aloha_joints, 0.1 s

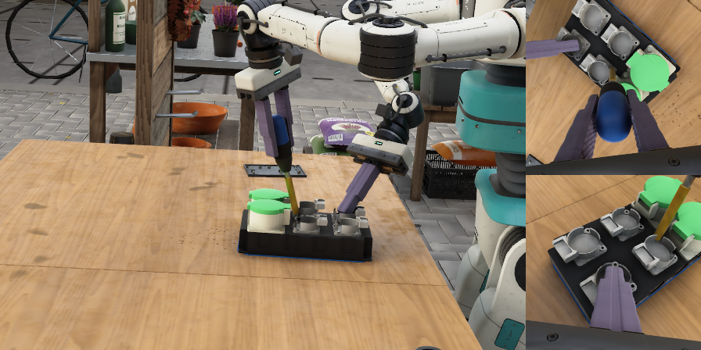R joints 82 6 -128 116 9 -54 -82, 349 118 827, 42 57 -70, 80 -60 0, 0. L joints 82 37 -79 82 98 -94 10, 484 166 959, -19 -20 -96, 56 79 -27, 36. Torso joints 397. Base. Camera 337 1789 1363, 10 -96 -27, -99 -12 6
[1.423, 0.646, -1.386, 1.438, 1.718, -1.647, 0.172, 0.28, 1.433, 0.103, -2.237, 2.031, 0.150, -0.942, -1.423, 0.00, 0.397, 0.000, 0.000, 0.000]

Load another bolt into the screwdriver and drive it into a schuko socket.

[1.424, 0.646, -1.386, 1.448, 1.719, -1.647, 0.183, 0.21, 1.418, 0.090, -2.255, 2.000, 0.176, -0.922, -1.429, 0.00, 0.396, 0.000, 0.000, 0.000]
